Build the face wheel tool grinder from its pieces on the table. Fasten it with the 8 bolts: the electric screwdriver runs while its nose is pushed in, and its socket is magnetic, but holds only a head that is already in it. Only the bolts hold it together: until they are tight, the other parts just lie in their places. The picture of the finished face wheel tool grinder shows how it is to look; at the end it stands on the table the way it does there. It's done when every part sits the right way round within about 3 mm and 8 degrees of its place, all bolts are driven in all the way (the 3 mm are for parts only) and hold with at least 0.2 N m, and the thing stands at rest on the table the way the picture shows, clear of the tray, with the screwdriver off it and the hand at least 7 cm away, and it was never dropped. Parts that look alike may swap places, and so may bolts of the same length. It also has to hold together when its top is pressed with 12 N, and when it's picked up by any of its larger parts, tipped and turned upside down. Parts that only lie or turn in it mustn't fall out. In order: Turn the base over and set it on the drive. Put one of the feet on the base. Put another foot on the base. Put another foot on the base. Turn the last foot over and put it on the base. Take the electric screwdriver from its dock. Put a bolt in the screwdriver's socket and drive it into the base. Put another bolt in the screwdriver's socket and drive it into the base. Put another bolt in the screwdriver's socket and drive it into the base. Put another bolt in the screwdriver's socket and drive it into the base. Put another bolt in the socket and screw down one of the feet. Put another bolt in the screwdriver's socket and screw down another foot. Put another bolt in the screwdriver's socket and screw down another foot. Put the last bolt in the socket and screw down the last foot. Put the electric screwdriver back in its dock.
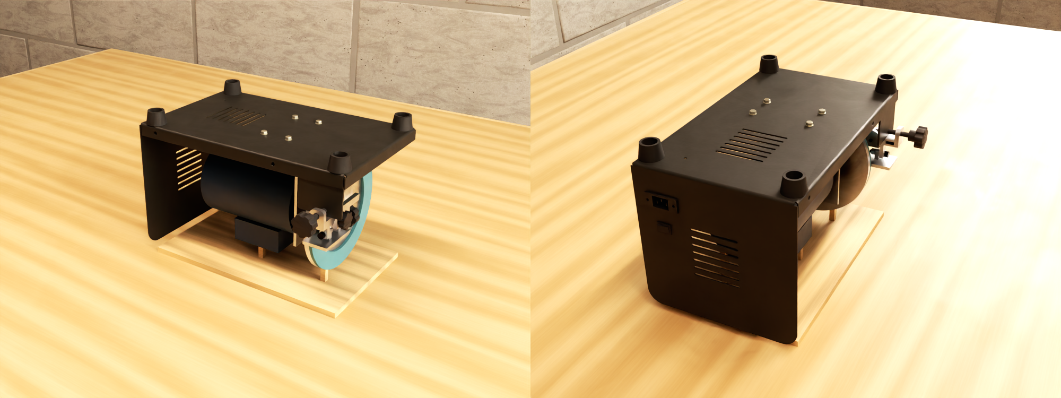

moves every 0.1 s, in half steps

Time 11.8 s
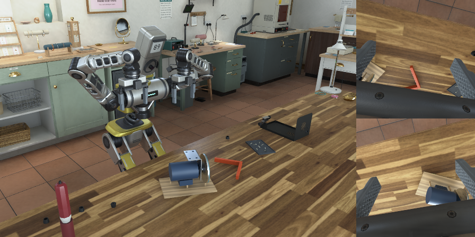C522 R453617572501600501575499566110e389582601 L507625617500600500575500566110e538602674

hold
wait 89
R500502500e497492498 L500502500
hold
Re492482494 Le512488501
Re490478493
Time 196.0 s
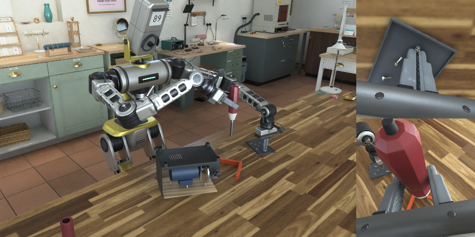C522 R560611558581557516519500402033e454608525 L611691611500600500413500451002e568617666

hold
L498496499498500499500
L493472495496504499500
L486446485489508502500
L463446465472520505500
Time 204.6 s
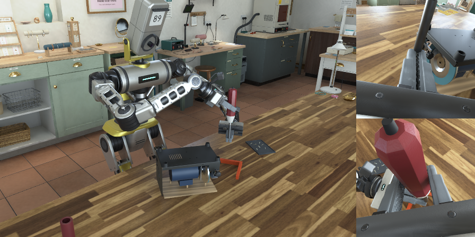C522 R558614560580557516519500402033e453610525 L555652559477512403403499523002e555637683

hold
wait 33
L500500500500500500515
hold
hold
hold
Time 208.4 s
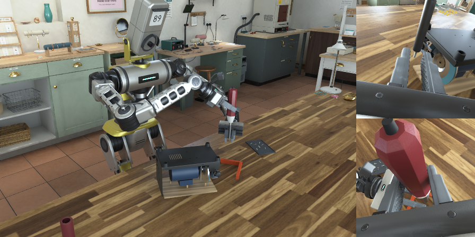C522 R558615560581557516519500402033e453611525 L555652559477512403403499523017e555637683

L504502512
L511506537501496503500
R492492497500498500500 L523512552506486509500
R479482488500494500500 L538520550511468520500
R458478473500486500500 L547528542514456529500
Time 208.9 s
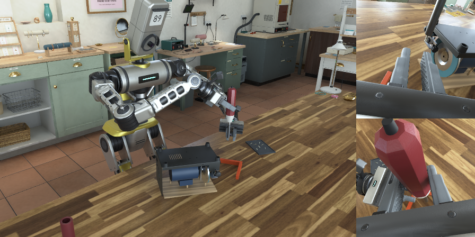C522 R557613559580557517521500402033e451610524 L561654568487515402401491512017e553634692

R434488458500480500500 L550532537516450533500
R420494450500482500500 L551532535518450534500
R414496449500494500500 L550532537518450534500
R413496450500508500500 L551532539518450534497
R410496451500522500500 L549532541519450532500
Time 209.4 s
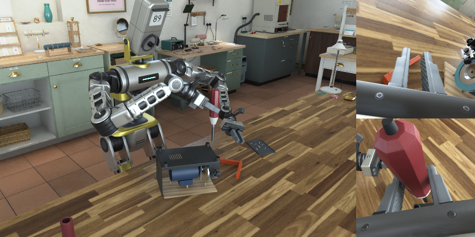C522 R536611547579557523528500404033e431612516 L574663578524532408414463464017e558620696

R412500455500532500500 L548532543519450532500
R422508459500534500500 L547532544520450535497
R441518469500526500500 L545530548518450537500
R468526483500514500500 L545526548518452537500
R489524495 L544524549518452537500
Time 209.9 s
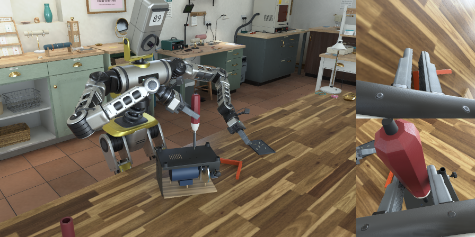C522 R519614538582557504506499400033e412613514 L586671590546558433454451426011e560615695

R498512499 L544524552518454537500
L542522553517454538500
L540518554518454541500
L539516553518454541500
R500498500500500500500 L538512555516454540500
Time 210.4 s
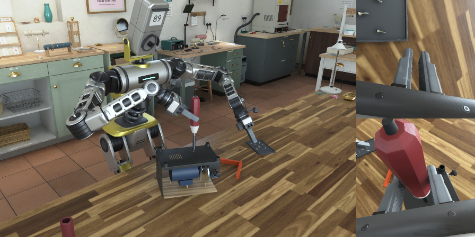C522 R519616537582557504505500400033e411614514 L598676604542584465508458409011e562613692

L538512555516454540500
L538510555518454541500
L536510554518456541500
L533508554516456540500
L529516549513458538500
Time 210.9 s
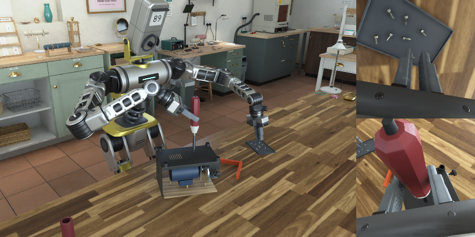C522 R519616537582557504505500400033e412614514 L608679619516598492556484418011e565614686

L525532539512466532500
L518544527510476521500
L508542513
L501530506
R499498502 L501514503
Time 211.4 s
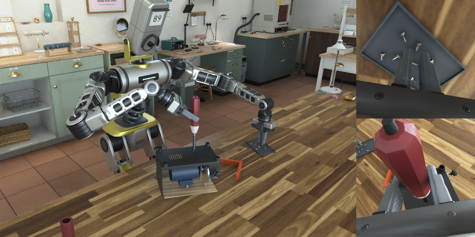C522 R519616537582557504505500400033e412614514 L611688625500600500571500430011e566619679

L502504501500500500500
hold
hold
hold
hold
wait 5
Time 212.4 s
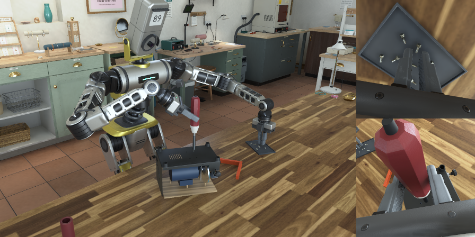C522 R519616537582557504505500400033e412614514 L612689625500600500571500430011e566619679

hold
hold
hold
hold
hold
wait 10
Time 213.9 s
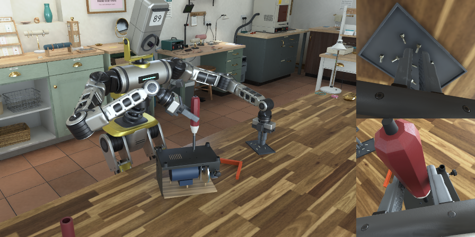C522 R519616537582557504505500400033e412614514 L612689625500600500571500430011e566619679

hold
hold
hold
hold
hold
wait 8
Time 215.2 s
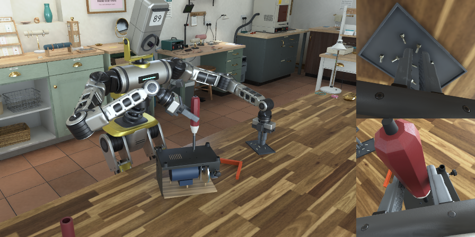C522 R519616537582557504505500400033e412614514 L612689625500600500571500430011e566619679

hold
hold
R499498504 L500504500
R499502509 L501510498
R498504513 L499514497
R498504513 L498514499500502500500
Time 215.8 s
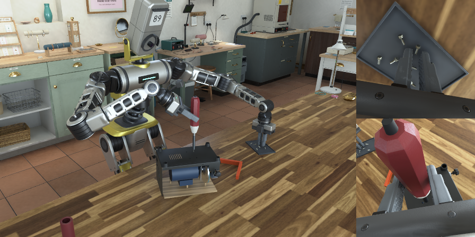C522 R519617539582557504505500400033e412614515 L612691624500600500571500429011e566620678

R499502509 L500508500
L500504500500500500497
R499500502
R500500500 L500502500500500500497
R500500500
